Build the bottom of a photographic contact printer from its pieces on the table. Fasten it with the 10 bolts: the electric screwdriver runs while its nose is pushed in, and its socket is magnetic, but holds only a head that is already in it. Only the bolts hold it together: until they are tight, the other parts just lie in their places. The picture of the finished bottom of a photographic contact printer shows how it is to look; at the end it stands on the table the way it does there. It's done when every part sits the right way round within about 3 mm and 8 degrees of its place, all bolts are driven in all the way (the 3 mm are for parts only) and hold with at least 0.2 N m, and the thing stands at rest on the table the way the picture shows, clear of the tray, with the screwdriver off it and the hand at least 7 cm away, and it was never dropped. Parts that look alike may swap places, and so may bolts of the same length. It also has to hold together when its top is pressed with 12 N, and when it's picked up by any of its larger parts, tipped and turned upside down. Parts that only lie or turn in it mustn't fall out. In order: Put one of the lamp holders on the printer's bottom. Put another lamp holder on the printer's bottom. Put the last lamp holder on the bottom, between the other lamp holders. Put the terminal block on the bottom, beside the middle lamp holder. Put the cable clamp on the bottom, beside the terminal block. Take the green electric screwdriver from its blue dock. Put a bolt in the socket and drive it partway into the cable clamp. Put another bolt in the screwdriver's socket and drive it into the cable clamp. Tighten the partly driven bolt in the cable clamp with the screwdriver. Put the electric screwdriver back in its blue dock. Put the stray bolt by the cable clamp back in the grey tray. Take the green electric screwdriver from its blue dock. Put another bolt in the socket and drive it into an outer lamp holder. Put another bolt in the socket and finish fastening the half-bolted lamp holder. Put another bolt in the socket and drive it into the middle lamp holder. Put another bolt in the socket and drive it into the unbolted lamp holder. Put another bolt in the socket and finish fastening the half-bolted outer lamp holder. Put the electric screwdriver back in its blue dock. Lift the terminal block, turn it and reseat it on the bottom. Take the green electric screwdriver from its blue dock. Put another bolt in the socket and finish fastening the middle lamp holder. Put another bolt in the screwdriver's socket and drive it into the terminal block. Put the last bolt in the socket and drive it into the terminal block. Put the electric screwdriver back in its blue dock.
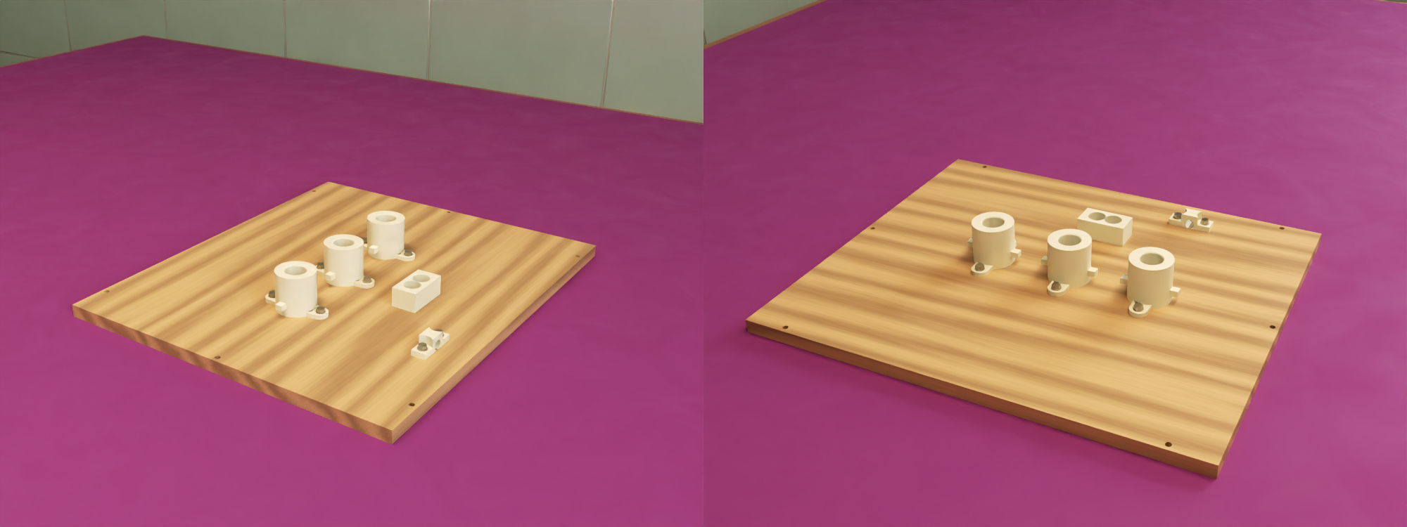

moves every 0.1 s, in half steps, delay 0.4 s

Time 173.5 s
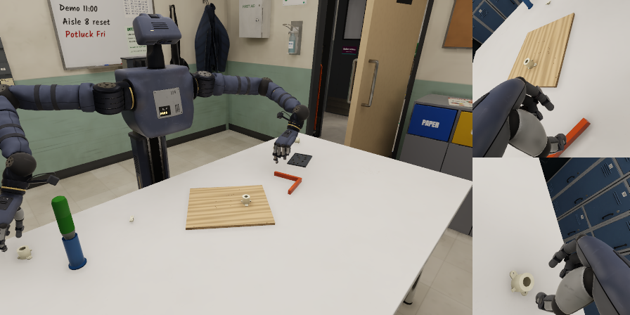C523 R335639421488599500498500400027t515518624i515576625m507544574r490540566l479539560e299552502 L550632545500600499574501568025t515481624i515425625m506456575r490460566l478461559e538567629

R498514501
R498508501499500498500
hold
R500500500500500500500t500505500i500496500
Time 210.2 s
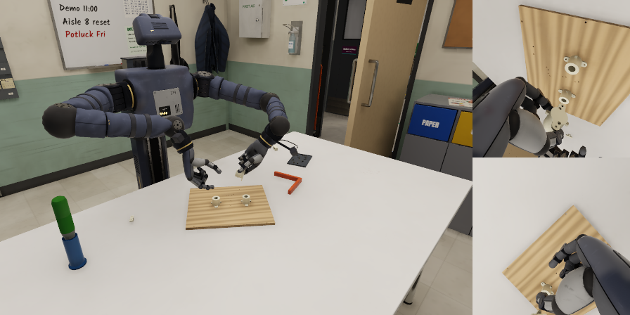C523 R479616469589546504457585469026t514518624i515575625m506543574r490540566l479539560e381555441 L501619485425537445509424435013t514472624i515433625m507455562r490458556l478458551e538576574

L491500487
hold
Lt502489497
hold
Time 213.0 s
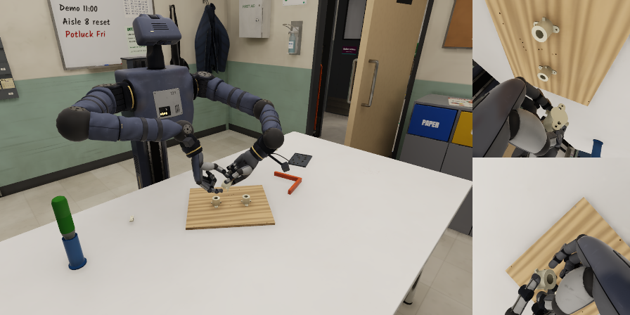C523 R487620469589546503457584468022t515521624i515572625m506543574r490540566l479539560e389558442 L490620470421530446516425436013t515472624i515433625m507455562r490458556l478458551e530580559

Rt501511497i501489497m500500497r500500497l500500498
Rm500500497r500500497l500500498
Rm500500497l500500498
Rm500500497r500501497l500501498
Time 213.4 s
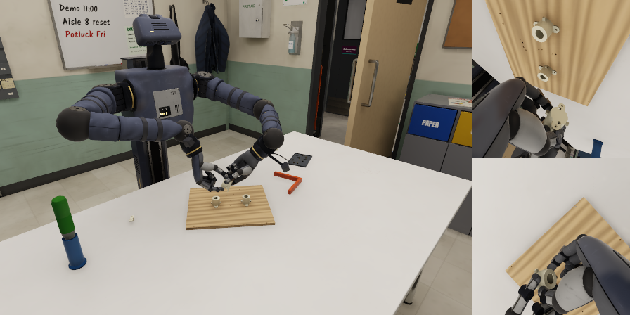C523 R487620469589546503457584468013t515527624i516567625m507543571r490540563l479539557e389558442 L490620470421530446516425436013t515472624i515433625m507455562r490458556l478458551e530580559

Rm500500497l500501498
Rm500500497r500501498l500501498
Rm500501498r500501498l500501498
Lt501490498i501510498
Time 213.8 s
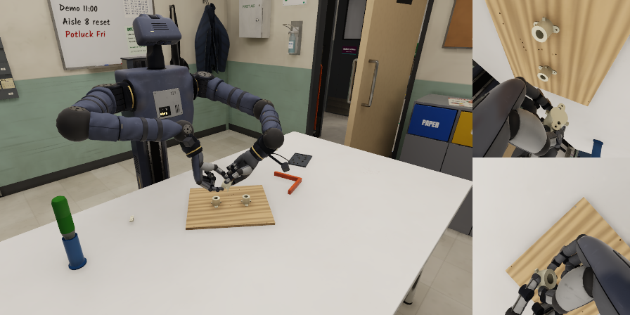C523 R487620469589546503457584468013t515527624i515566625m507543567r490540560l479540554e389558442 L490620470421530446516425435013t515472624i515433625m507455562r490458556l478458551e530580559

Rm500501499r500501499 Lt501496499i501504499
Rt500511498r499501499 Lt500501500i500499500
Lt500502500i500498500
Lt500503500i500497500
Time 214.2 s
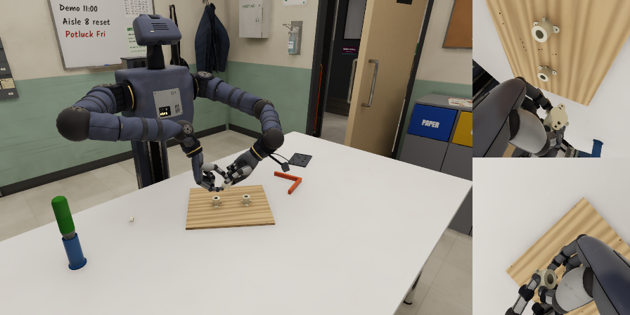C523 R487620469589546503457584468013t515527624i515566625m507544563r490542557l478542551e389558442 L490620470421530446516425435013t515472624i515433625m507455562r490458556l478458551e530580559

Lt500504500i500497500
Rt501512497 Lt500507500i500494500m500501504r500500503l500502502
Lt500506500m500502507r500501504l501503503
Lm500501508r501503504l501502505
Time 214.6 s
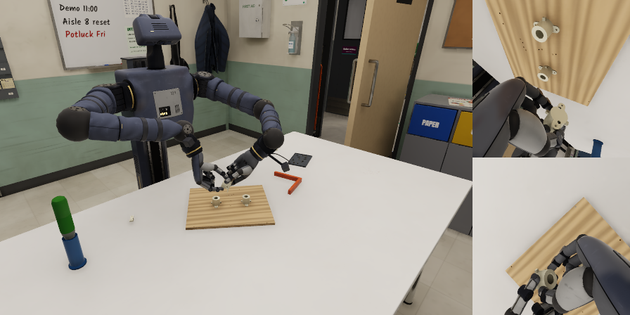C523 R487620469589546503457584468014t515527624i515566625m507545563r490543556l478542551e389558442 L490620470421530446516425436016t515474624i515430625m507455562r490458556l478458551e530580559

Lt500502500m500500506r500501505
Lm500500505r500501505
L504498503r500500504l500500502
L510496506
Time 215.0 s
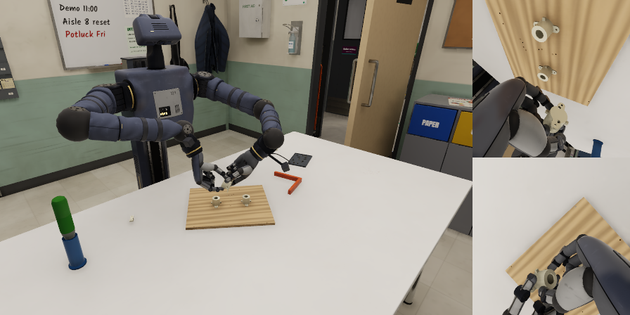C523 R487620469589546503457584468014t515527624i515566625m507545563r489543556l478542551e389558442 L490620470421530446516425436025t515481624i515425625m507457568r490458559l479461554e530580559

L520492512r500500502l500500502
L524490517r500500501
L528488519l500500502
L528488519e511486517
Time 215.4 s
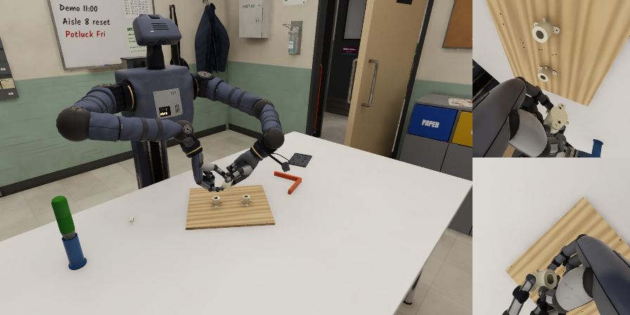C523 R487620469589546503457584468014t515527624i515566625m507545563r489543556l478542551e389558442 L491620470421530446516425436026t515482624i515424625m507457574r490460565l479461557e530580559

L522490516
L514496511
L507500505
hold
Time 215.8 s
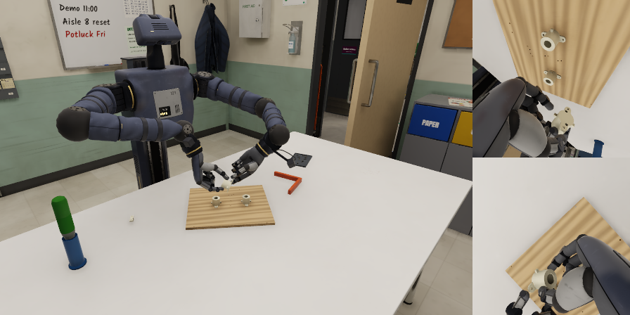C523 R487620469589546503457584468014t515527624i515566625m507545563r489543556l478542551e389558442 L496618473421530446516425436026t515482624i515424625m507457574r490460566l479461559e532579562

hold
hold
hold
hold
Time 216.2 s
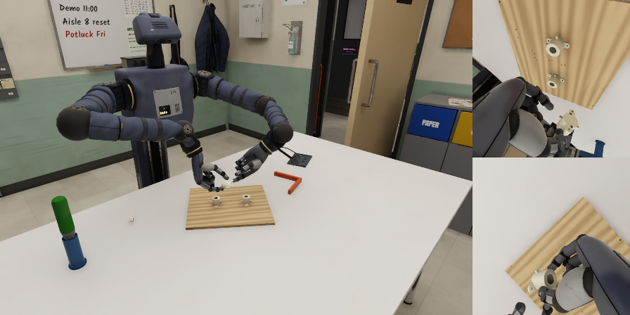C523 R487620469589546503457584468014t515527624i515566625m507545563r489543556l478542551e389557442 L499617475421530446516425436026t515482624i515424625m507457574r490460566l478461560e533577564

hold
hold
Rt500512497
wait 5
Rt502511497
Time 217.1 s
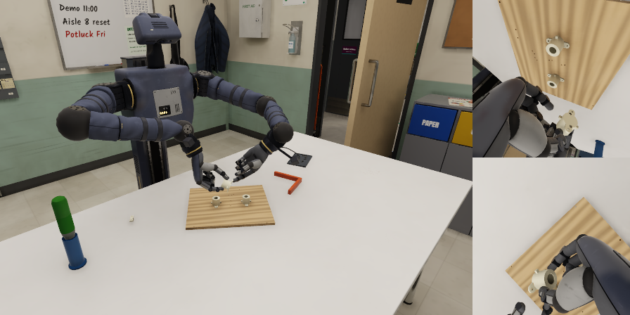C523 R487620469589546503457584468013t514527624i515567625m507545563r489543556l478542551e389557442 L499617475421530446516425436026t515482624i515424625m507457574r490460566l478461560e534577564

hold
hold
hold
hold
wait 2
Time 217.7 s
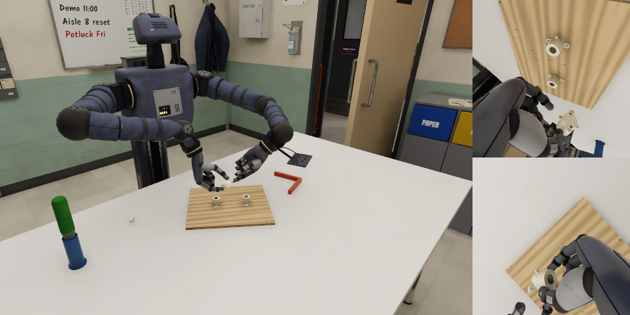C523 R487620469589546503457584468013t515527624i515566625m507545563r489543556l478542551e389557442 L499617475421530446516425436026t515482624i515424625m507457574r490460566l478461560e533577564

hold
hold
hold
Rt500512497
hold
hold
Rt501511497
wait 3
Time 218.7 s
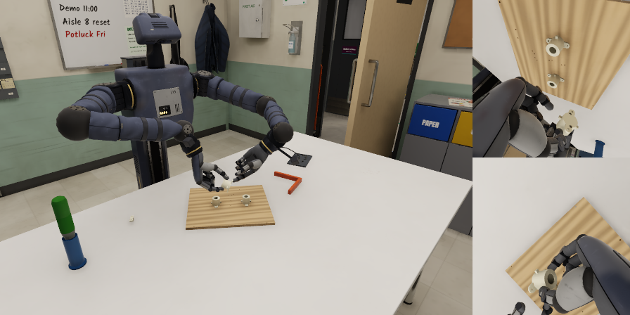C523 R487620469589546503457584468013t514527624i515567625m507545563r489543556l478542551e389557442 L499617475421530446516425436026t515482624i515424625m507457574r490460566l478461560e533577564

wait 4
Rt502512497
hold
R501498502503502501500 L504496503497502499500
R501494506507508505500 L507494505492506497500
R504490512512516510500 L515488512479512495500
R507484517519522515500 L524480521469520493500
R508480520525530523500 L534474527460526492500
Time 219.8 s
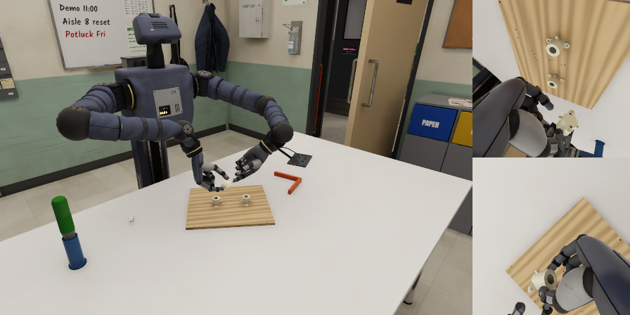C523 R487620469588546503457584468013t514527624i515566625m507545563r489543556l478542551e389557442 L499617475421530446516425436026t515482624i515424625m507457574r490460566l478461560e534577564

R510476524532536526500 L540468529450530490500
R511476526535540529500 L541466531446534487500
R510476524536542531500 L541466531447534485500
R510486524536542531500 L539470532448536482500
